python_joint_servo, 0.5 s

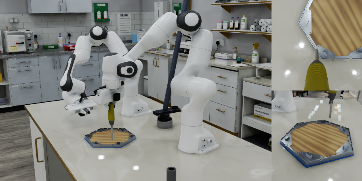R joints -57 37 47 141 49 60 26, 434 -233 100, -20 94 -26, 98 21 0, 9. L joints -17 -18 49 149 23 42 -47, 426 134 227, 3 -5 -100, -88 -48 0, 34. Camera 1062 1658 707, -45 -86 -23, -89 46 -2
right.servo_j([-0.990, 0.637, 0.815, 2.468, 0.857, 1.051, 0.451])
right.gripper.move(0.009)
left.servo_j([-0.293, -0.315, 0.864, 2.608, 0.406, 0.731, -0.820])
left.gripper.move(0.034)

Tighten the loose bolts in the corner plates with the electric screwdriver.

right.gripper.move(0.010)
left.servo_j([-0.298, -0.297, 0.873, 2.622, 0.400, 0.700, -0.814])
left.gripper.move(0.027)
